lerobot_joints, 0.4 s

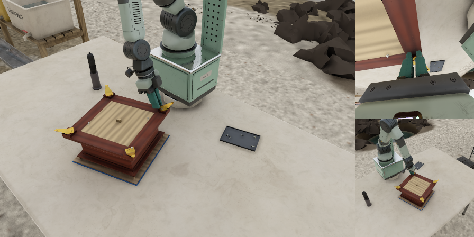R joints 8 30 26 140 18 14 -112, 275 112 926, -10 28 -95, -94 -33 0, 11. Camera 862 762 1583, -56 -52 -64, -68 73 0
{"j1.pos": 8.4, "j2.pos": 30.2, "j3.pos": 26.4, "j4.pos": 140.2, "j5.pos": 18.3, "j6.pos": 14.3, "j7.pos": -112.2, "grip.pos": 12}

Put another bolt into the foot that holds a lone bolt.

{"j1.pos": 8.7, "j2.pos": 28.1, "j3.pos": 26.8, "j4.pos": 140.1, "j5.pos": 18.6, "j6.pos": 16.7, "j7.pos": -111.5, "grip.pos": 12}
